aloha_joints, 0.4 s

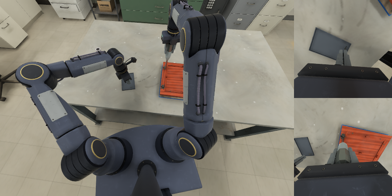R joints -23 46 -41 64 8 76 -8, 585 -237 201, 1 0 -100, -1 -100 0, 34. L joints 19 63 57 93 -66 69 -11, 493 43 62, 0 -16 -99, -94 -32 5, 2. Torso joints 455. Base. Camera 36 -10 689, 45 -7 -89, -16 -99 0
[0.331, 1.106, 0.992, 1.615, -1.160, 1.197, -0.189, 0.02, -0.410, 0.799, -0.710, 1.110, 0.143, 1.322, -0.137, 0.31, 0.455, 0.000, 0.000, 0.000]

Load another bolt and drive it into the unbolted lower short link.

[0.380, 1.141, 1.025, 1.580, -1.057, 1.054, 0.204, 0.00, -0.406, 0.800, -0.707, 1.115, 0.147, 1.316, -0.140, 0.01, 0.453, 0.000, 0.000, 0.000]
